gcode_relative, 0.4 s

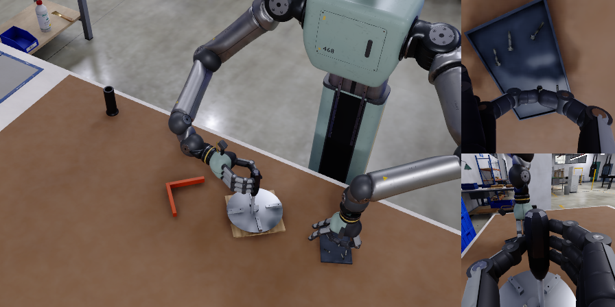R 484 -115 181, 11 99 -4, 99 -11 3, 23, tips 0 -21 145, 23 20 146, 0 19 146, -23 19 147. L 458 181 23, 0 -4 -100, -1 100 -4, 0, tips 0 9 128, 23 -91 139, 0 -5 130, -23 -85 141. Base. Camera 1499 333 1477, -61 -32 -73, -48 88 2

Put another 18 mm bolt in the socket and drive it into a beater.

T1 G91 G1 X0.5 Y-0.3 Z8.0 A0.0 B0.0 C0.0 S7.6
T2 G91 G1 X1.5 Y-0.5 Z19.8
